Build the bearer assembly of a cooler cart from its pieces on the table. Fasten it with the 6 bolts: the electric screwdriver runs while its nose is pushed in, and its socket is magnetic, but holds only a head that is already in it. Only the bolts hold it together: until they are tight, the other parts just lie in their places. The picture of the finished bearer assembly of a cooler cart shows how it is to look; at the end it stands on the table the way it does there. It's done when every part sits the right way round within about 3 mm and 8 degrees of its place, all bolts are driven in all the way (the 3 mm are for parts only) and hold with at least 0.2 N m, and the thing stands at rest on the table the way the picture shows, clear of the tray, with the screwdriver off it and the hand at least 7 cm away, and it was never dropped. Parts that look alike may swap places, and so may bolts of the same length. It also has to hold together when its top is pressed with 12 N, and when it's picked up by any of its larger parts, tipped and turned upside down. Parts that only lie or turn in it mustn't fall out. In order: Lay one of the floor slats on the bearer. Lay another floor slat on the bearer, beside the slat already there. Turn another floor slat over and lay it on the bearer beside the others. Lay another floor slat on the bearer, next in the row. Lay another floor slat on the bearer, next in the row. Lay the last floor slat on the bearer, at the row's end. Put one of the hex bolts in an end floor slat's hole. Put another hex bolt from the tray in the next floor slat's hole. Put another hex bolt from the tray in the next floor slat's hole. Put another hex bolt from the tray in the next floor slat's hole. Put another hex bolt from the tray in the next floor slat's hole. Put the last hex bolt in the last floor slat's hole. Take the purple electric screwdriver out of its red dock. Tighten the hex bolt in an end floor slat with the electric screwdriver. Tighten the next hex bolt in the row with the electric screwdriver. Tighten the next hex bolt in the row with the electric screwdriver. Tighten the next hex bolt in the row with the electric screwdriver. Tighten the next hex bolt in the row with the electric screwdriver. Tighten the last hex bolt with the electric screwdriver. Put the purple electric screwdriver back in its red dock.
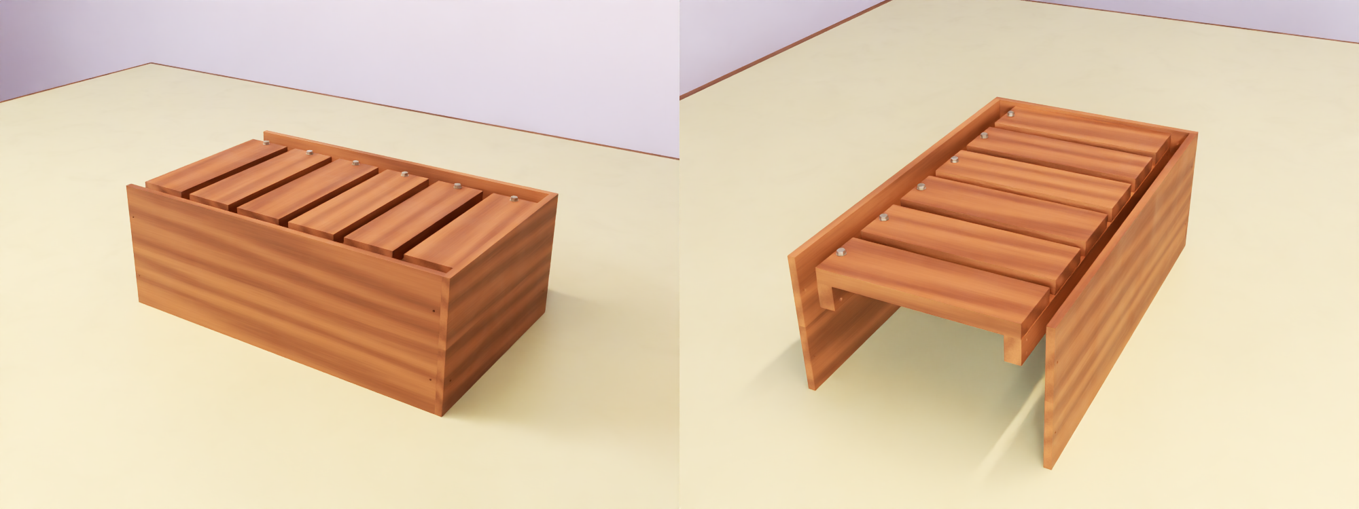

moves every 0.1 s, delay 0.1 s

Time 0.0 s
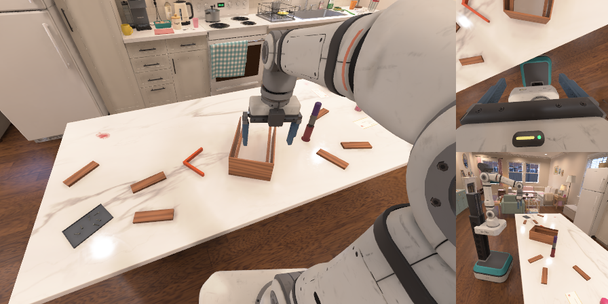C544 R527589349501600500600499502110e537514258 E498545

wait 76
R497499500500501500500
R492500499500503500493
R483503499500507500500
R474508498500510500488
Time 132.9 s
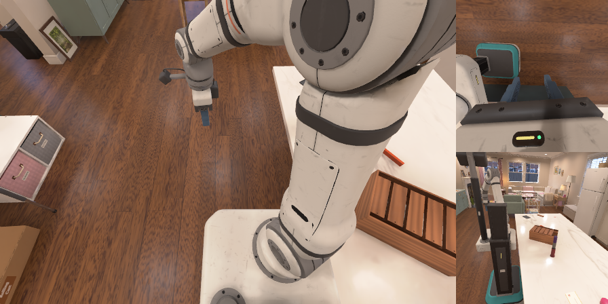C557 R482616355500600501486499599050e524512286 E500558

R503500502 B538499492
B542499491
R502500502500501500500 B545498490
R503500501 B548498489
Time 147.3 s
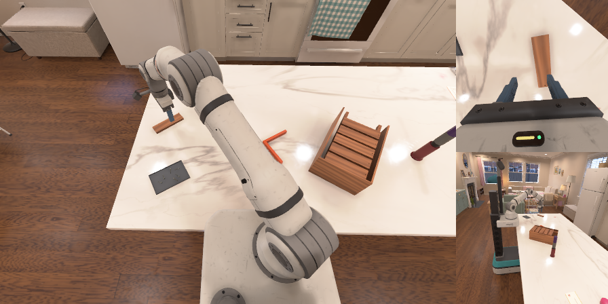C557 R432668403500600500443500582061e483566337 E500558

R489521510501496501500
R492517506
R495513504500498500500
R497508502
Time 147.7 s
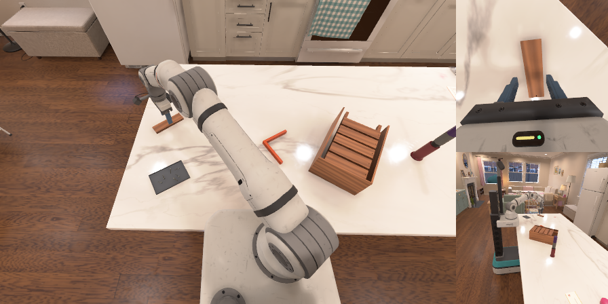C557 R427677407499600500440499580058e479579340 E500558

R499504501
R500502500
hold
hold
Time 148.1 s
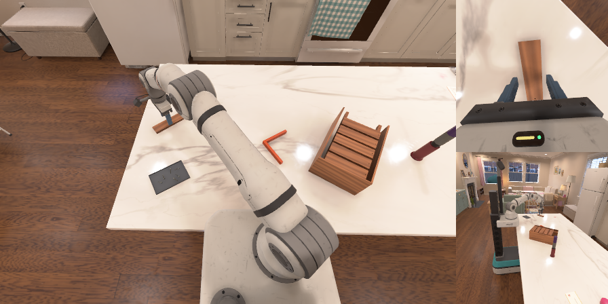C557 R427679407499600500439499579058e479582341 E500558

R500499500
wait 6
R500501500
R500504500
R500509500500500500503
R500512501
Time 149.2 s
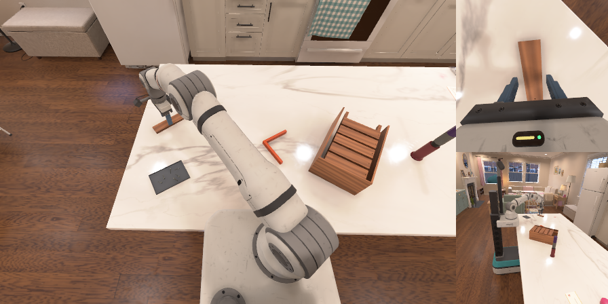C557 R427680407499600500439499579058e478582341 E500558

R500513501500500500496
R500510500
R500506499
hold
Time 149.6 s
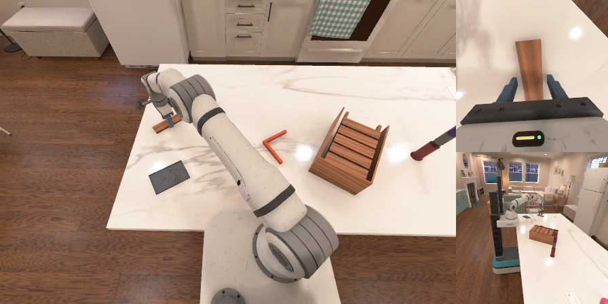C557 R427685408499600500439499579058e478585342 E500558

hold
R500500500500499500460
R500500500500499500460
R500500500500500500460
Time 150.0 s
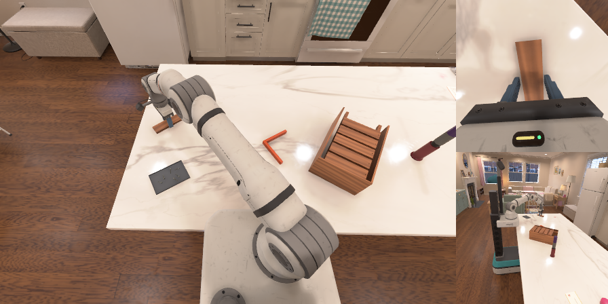C557 R427685408499600500439499579045e478586342 E500558

R500500500500500500490
R500500500500500500490
R500500500500500500490
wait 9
R500499500
R501497500
R504493499500501500500
R510488499500502500500
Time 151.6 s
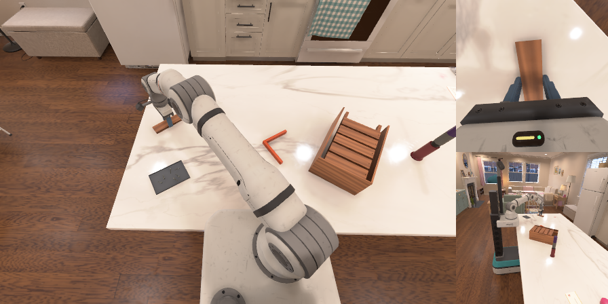C557 R427685408499600500438499579043e478584342 E500558

R517483499500504500500
R527480498499505500500
R537479497499506499500
R545481497499508499500
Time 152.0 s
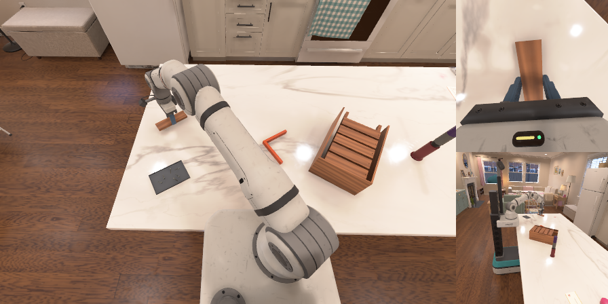C557 R434679407499600500443499582043e482576341 E500558

R550484496499509499500
R552486496499509499500
R553486496498508499500
R553487495498508499500
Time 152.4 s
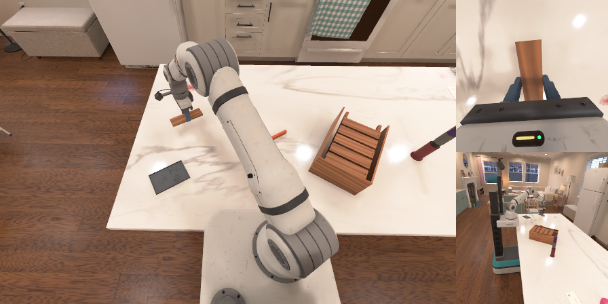C557 R454672406500600499453501588043e493561340 E500558

R553489495499508499500
R553490495499509499500
R554490495498509499500
R554490496498509499500
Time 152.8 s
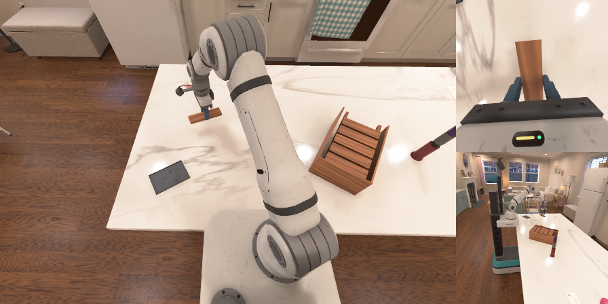C557 R477667404500600497464503593043e505550339 E500558

R553491496499508499500
R552491495499508499500
R553491495498508499500
R553491496498509499500
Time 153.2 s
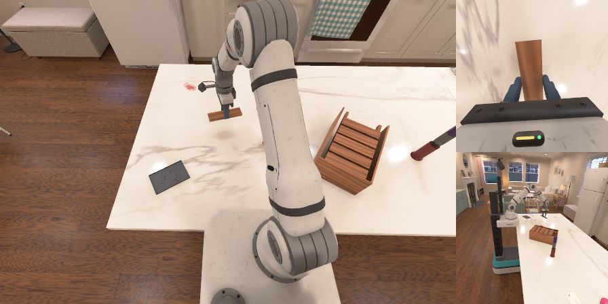C557 R499663402500600495476505597043e518543338 E500558

R553491496499509499500
R553491495499509499500
R553491496499508500500
R553492496498508500500
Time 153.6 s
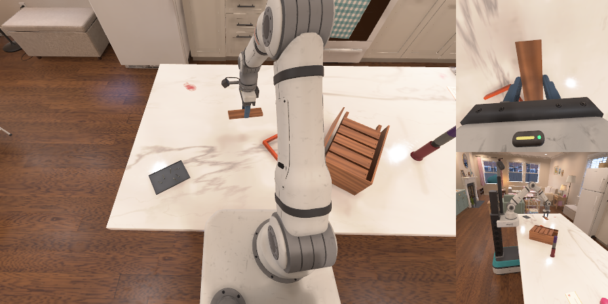C557 R522659400500600493490507599043e530539336 E500558

R553492496498509500500
R554492496499509499500
R554493496499508499500
R553494496499508499500
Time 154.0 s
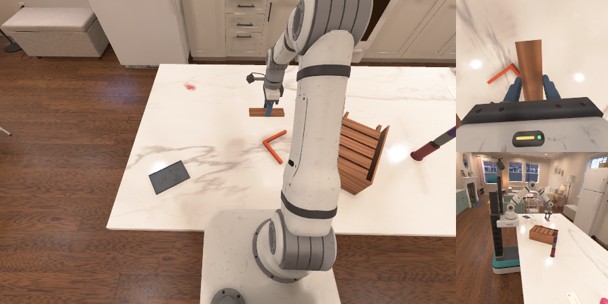C557 R548656398499600491504509600043e544537334 E500558

R553494496499509500500
R553493495498509500500
R554493495498508500500
R554494496499508500500
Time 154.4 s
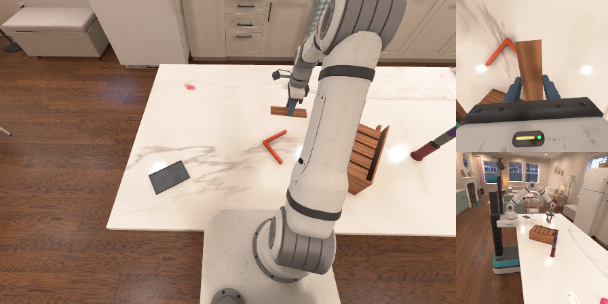C557 R567653397497599490515511598043e553537333 E500558

R554495496499508500500
R553495495499509499500
R553495496499509499500
R553495496499508500500
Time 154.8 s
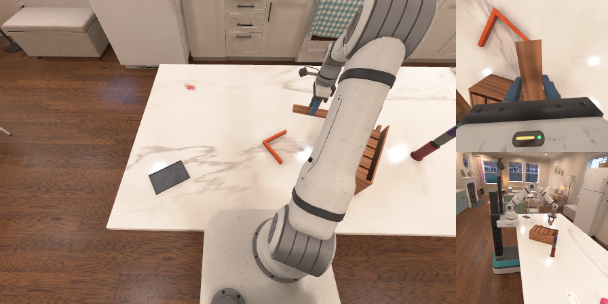C557 R593651394496599488529513595043e567541332 E500558

R554495496498508500500
R552497495498508500500
R550497495499508500500
R548498495499508500500
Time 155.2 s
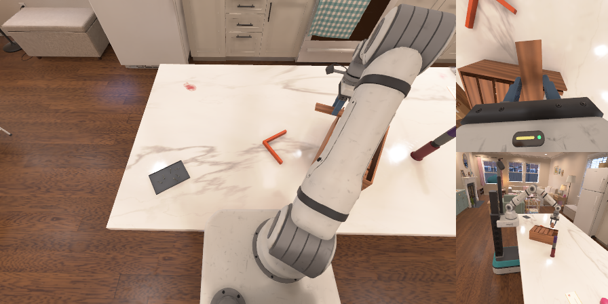C557 R613649393494599487538515591043e576545332 E500558

R545498496499507500500
R540500497499506500500
R535502497500506500500
R530504497500505500500
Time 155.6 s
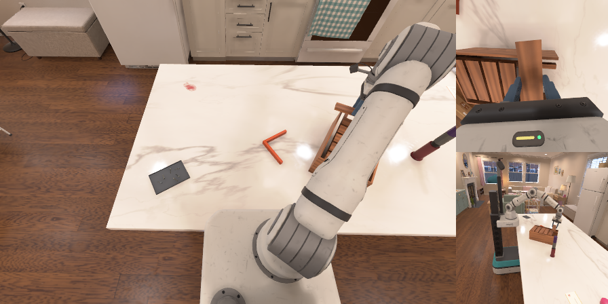C557 R632649391492599486548516586043e587553332 E500558

R526505497500504500500
R521507498499504500500
R516509499
R509510500500502500500
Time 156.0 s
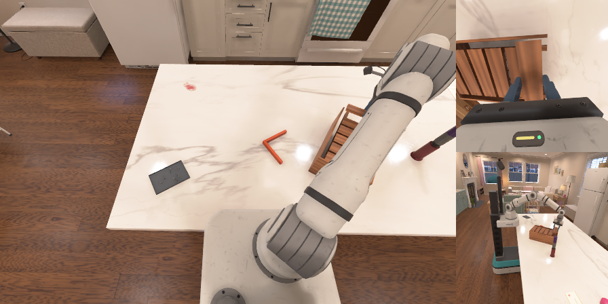C557 R644651390490599486553517583043e594561332 E500558

R505508500
R503505500
hold
R500501500
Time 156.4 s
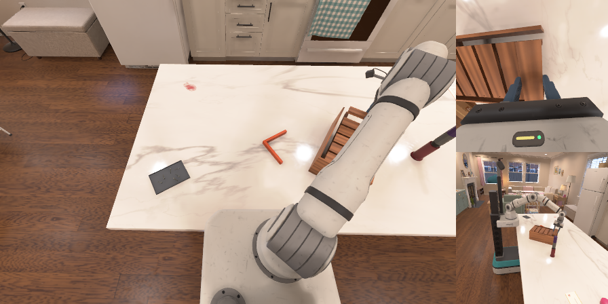C557 R646655390490599486555517582043e596564333 E500558

hold
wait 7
R500501500
R500503499
R500506499
